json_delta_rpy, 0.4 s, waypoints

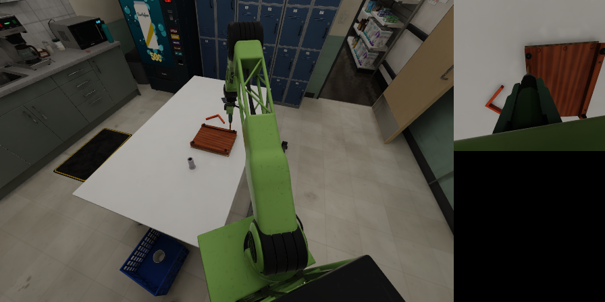R 941 -181 162, 0 0 -100, -90 44 0, 27. Base. Head -19 50. Camera 12 170 964, 61 -21 -77, -33 -94 0

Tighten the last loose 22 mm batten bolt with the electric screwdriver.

{"arm": {"position": {"x": -1.0, "y": -0.3, "z": -6.4}, "rotation": {"roll": -0.1, "pitch": 0.2, "yaw": 0.0}, "grip": 0.00}, "head": {"pan": 0.1, "tilt": 0.0}}
